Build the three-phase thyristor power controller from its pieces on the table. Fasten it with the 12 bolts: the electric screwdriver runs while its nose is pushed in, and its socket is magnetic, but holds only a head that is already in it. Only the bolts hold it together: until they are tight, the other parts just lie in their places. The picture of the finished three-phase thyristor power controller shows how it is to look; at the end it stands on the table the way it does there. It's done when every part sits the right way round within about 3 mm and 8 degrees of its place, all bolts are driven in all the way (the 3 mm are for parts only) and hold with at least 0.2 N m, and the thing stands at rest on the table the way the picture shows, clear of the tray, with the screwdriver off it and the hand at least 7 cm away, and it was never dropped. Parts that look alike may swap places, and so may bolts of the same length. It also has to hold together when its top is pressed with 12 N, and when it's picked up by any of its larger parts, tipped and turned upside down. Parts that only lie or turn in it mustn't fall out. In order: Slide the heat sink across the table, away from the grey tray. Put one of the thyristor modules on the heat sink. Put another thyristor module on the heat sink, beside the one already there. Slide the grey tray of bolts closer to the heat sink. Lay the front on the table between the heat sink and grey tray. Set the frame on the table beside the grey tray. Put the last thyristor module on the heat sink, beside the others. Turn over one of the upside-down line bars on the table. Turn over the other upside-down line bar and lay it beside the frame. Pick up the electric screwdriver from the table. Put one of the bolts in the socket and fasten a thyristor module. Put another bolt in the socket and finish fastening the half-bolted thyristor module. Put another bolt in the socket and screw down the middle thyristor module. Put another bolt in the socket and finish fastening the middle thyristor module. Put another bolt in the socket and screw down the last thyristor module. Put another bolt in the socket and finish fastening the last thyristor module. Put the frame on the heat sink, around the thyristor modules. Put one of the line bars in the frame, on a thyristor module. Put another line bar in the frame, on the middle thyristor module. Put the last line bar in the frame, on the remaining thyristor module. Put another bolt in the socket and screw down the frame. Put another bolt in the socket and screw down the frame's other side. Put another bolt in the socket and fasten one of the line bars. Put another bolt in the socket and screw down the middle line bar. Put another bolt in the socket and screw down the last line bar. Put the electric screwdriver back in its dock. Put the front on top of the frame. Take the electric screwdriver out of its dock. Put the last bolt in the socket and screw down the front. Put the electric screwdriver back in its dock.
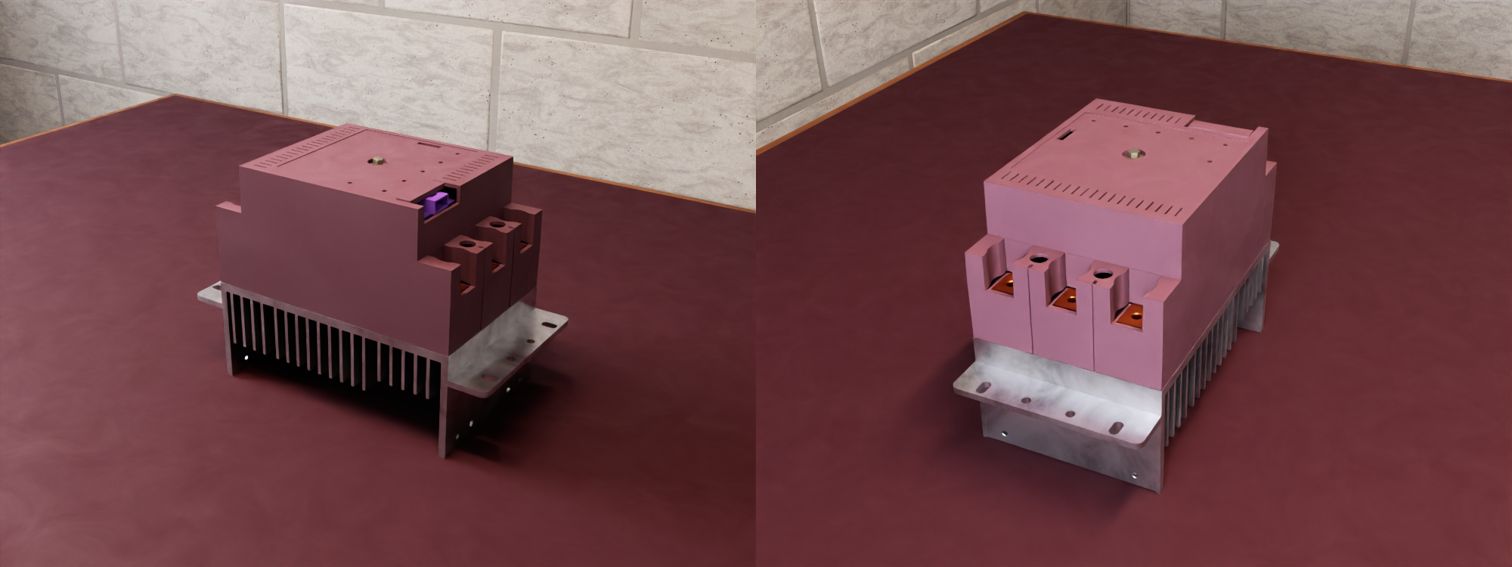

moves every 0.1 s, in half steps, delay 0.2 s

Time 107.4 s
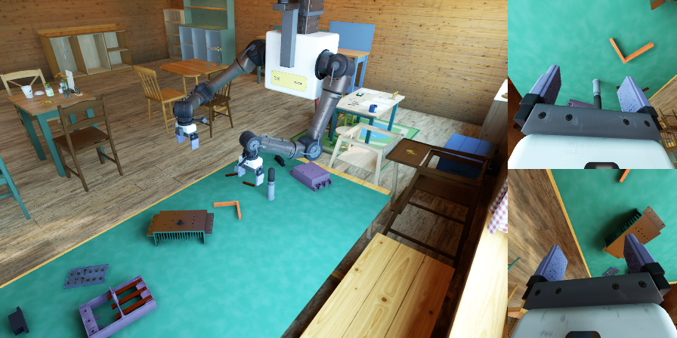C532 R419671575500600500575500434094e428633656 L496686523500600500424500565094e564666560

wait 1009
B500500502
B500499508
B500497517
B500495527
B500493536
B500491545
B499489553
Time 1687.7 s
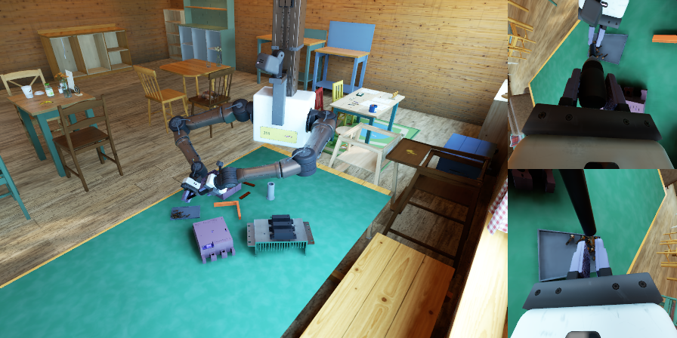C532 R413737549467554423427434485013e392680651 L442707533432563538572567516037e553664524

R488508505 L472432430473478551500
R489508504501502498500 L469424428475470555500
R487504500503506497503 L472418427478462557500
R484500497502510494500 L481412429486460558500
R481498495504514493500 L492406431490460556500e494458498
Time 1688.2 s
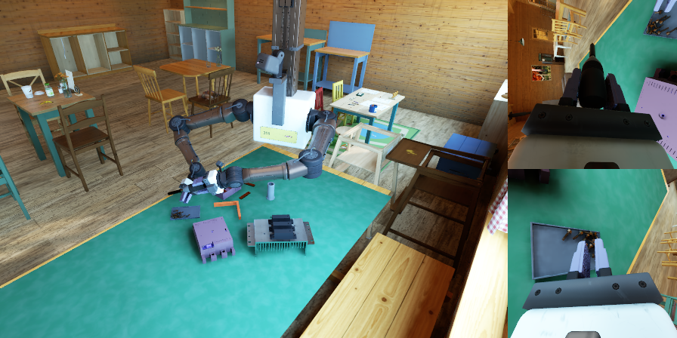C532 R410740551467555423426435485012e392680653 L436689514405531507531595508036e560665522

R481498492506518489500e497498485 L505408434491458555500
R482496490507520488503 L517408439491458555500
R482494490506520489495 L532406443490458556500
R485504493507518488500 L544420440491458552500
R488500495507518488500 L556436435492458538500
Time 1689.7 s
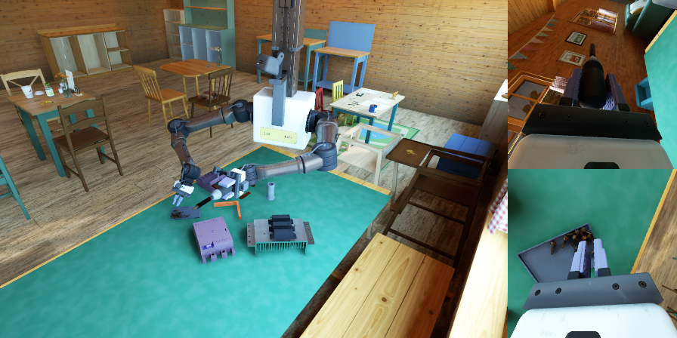C532 R401741547458578454409460515010e392680642 L474657459455484412493599485037e573653518

R505504497509516486500 L594538461531472453500e540458499
R507504501509516486500 L597542474538478451500
R510504500510516485500 L595546485541484451500
R510504498510514485500 L591546500544492450500
R508504496510514485500 L585544511545500452500
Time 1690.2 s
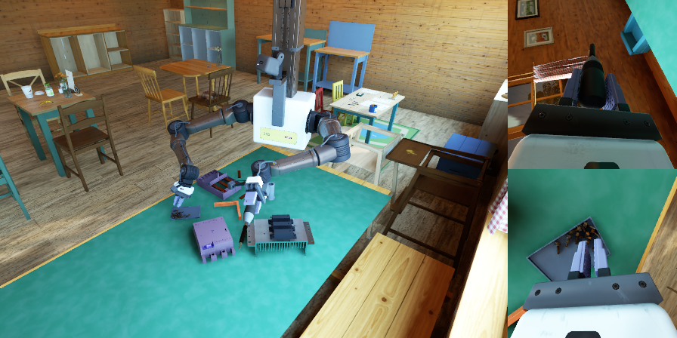C532 R403742547462587467408470526010e393681637 L499668449481526405535592518037e583643517

R511504499511514486500 L579540521547508453500e543468505
R514504499510514485500 L572536529550514456500
R515504497510514485500 L567530535552520460500
R514504499510512485500 L561528543551524464500
R518504500513512485500 L556522552551530470500
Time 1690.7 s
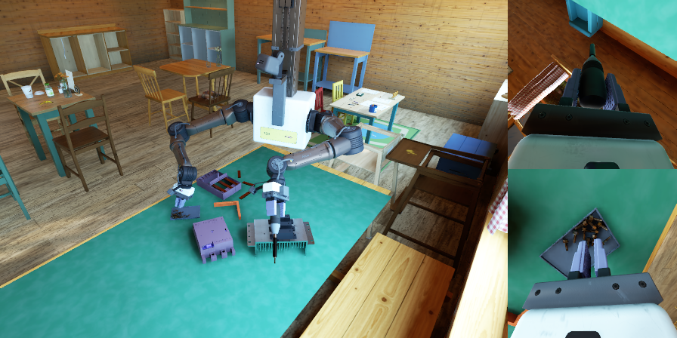C532 R406743547472594480409480535010e394681633 L521679454498568427570554547037e595635518

R520504501511512483500 L551518558552536475500
R520502498511512483500 L547510560551540480500
R521502497511510483500 L543502564550544484500e540496508
R522502495511510483500 L540496567547546490500
R527502496511510483500 L538492568546546494500
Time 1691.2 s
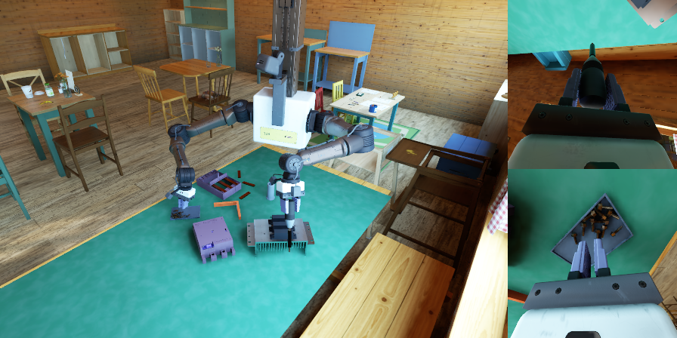C532 R411744547484598492411489544010e395682628 L535684468501594466592513537037e607634520

R527502499513508482500 L533498561539540496500
R524502499511508483500 L524508549530532499500
R517502498509506486500 L512522526516518500500
R515502497508504491500 L502526510506506499500e503508500
R507500498504502495500
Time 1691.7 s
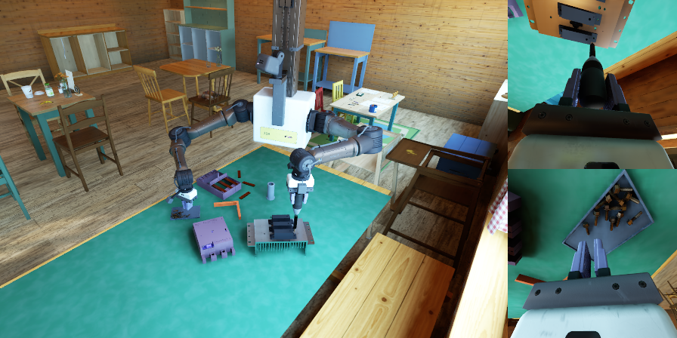C532 R417744546499600503413498550010e398684623 L543685484499600500600501504037e616636521

L500502500
R500500500
hold
hold
hold
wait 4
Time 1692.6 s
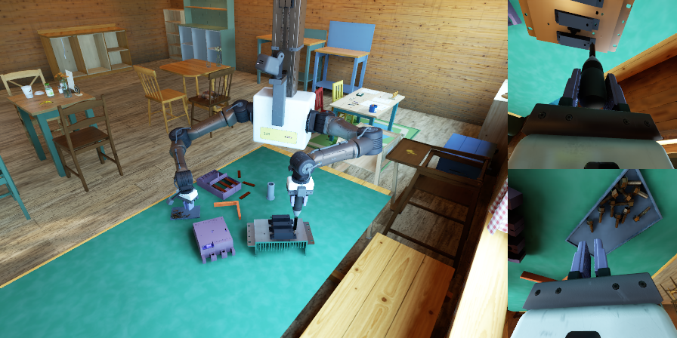C532 R419744546502600505414499551010e398685622 L543688484499600501600501504037e617637521

hold
hold
hold
hold
hold
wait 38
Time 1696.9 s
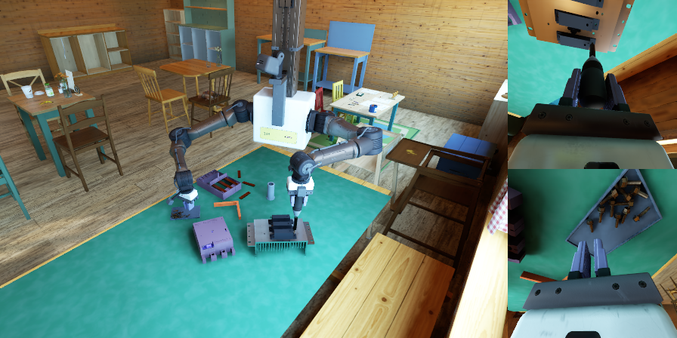C532 R419744546502600505414499551010e398685622 L543688484499600501600501504037e616637521

hold
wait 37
R507500501500490500500
R527500502500464500500
R546500504500440500500
R554500503500430500500
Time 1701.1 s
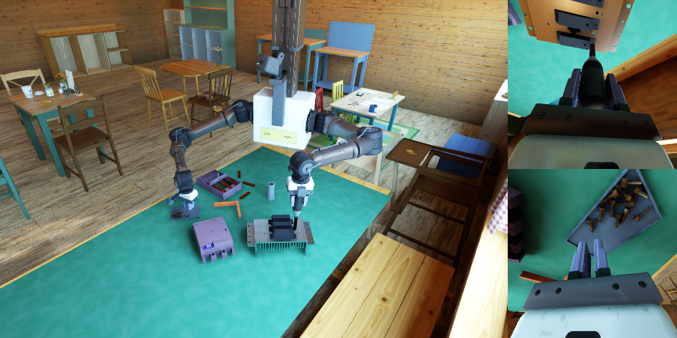C532 R419744546502600505413499549010e398685622 L543688484499600501600501504037e616637521

R547500503500440500500
R526500500500468500500
R507498501501490498500
hold
hold
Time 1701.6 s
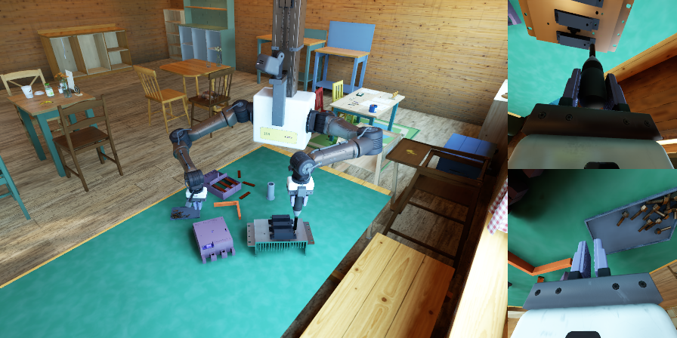C532 R430745547499600506400499504010e399685619 L543688484499600501600501504037e616637521

hold
hold
hold
hold
hold
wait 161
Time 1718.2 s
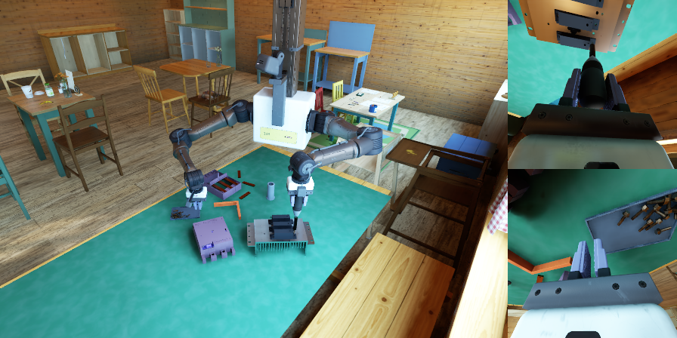C532 R430744547500600507400500503010e399685619 L543688484499600501600501504037e616637521

hold
hold
hold
hold
hold
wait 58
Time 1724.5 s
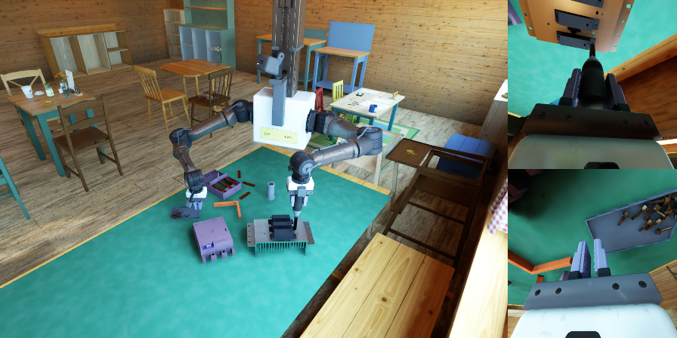C532 R430744547500600507400500503010e399685619 L543688484499600501600501504037e616637521

hold
hold
hold
hold
hold
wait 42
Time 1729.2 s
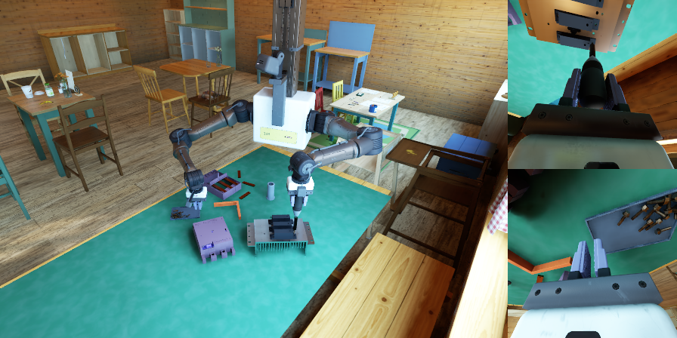C532 R430744547500600507400500503010e399685619 L543688484499600501600501504037e616637521

hold
hold
hold
hold
hold
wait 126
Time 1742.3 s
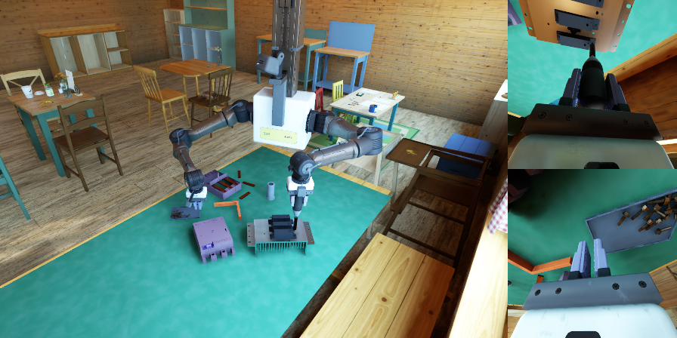C532 R430744547500600507400500503010e399685619 L543688484499600501600501504037e616637521

hold
hold
hold
hold
hold
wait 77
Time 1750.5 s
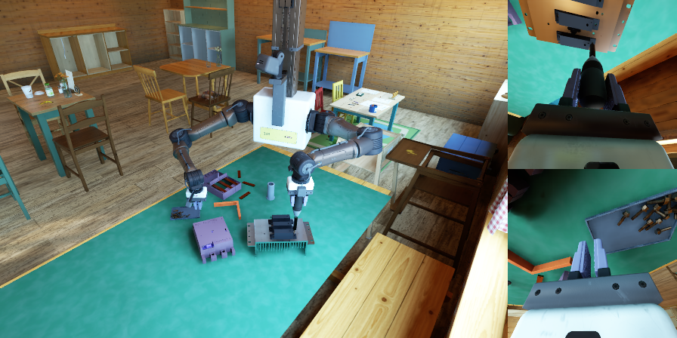C532 R430744547500600507400500503010e399685619 L543688484499600501600501504037e616637521

hold
hold
hold
hold
hold
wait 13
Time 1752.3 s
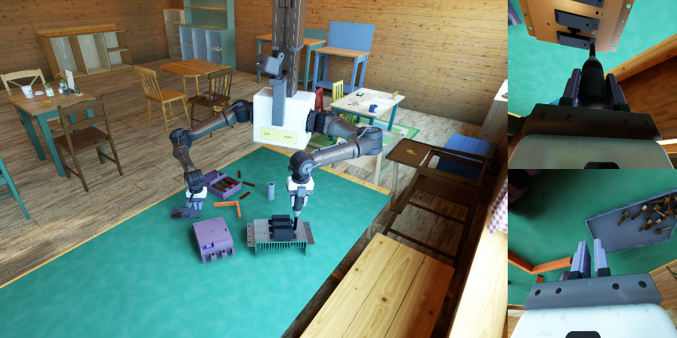C532 R430744547500600507400500503010e399685619 L543688484499600501600501504037e616637521

hold
hold
hold
hold
hold
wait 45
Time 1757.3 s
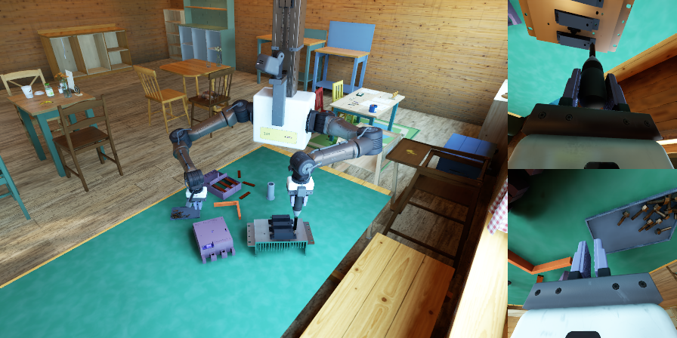C532 R430744547500600507400500503010e399685619 L543688484499600501600501504037e616637521

hold
hold
hold
hold
hold
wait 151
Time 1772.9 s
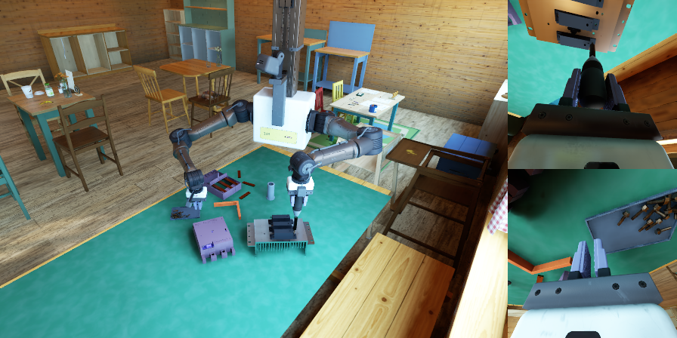C532 R430744547500600507400500503010e399685619 L543688484499600501600501504037e616637521

L498500496
L497504495500500497500
L498510496
L498512499
L500508500
hold
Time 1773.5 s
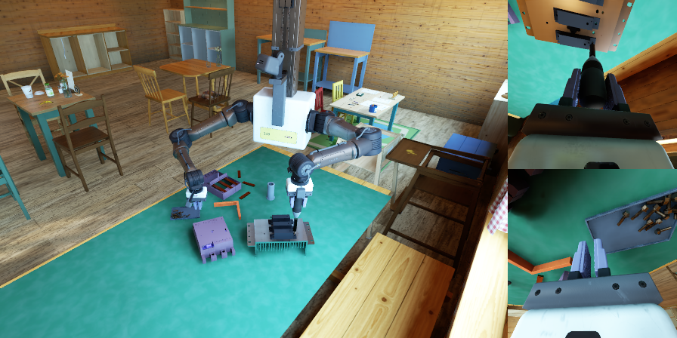C532 R430744547500600507400500503010e399685619 L543690484500600501600500504037e615637521

hold
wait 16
L500500500
hold
L500502500
hold
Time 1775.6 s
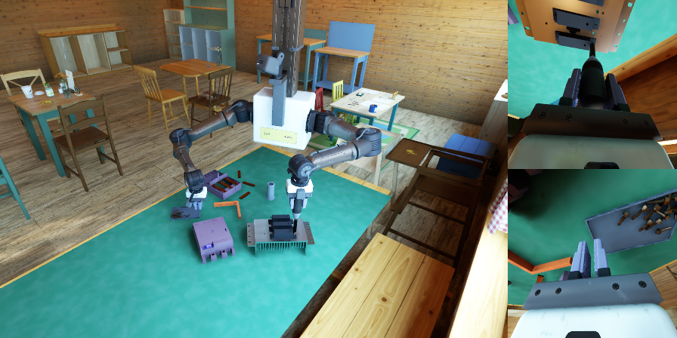C532 R430744547500600507400500503010e399685619 L543691484500600501600500504037e615638521

L500502500
L500504500
L500506500
L500506497
hold
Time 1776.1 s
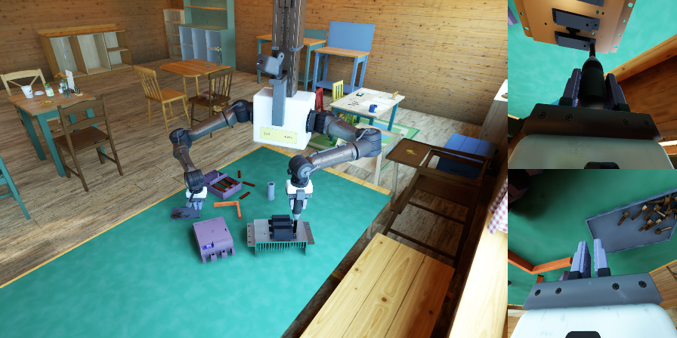C532 R430744547500600507400500503010e399685619 L543692484500600501600500504037e615639520

hold
L500496500
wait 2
L500500500
L500504500
L499510502
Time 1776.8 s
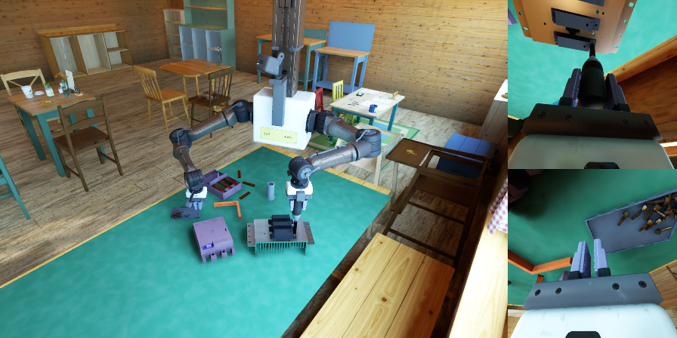C532 R430744547500600507400500503010e399685619 L543693484500600501600500504037e615639520

L499514502
L500514500
L498510499
hold
hold
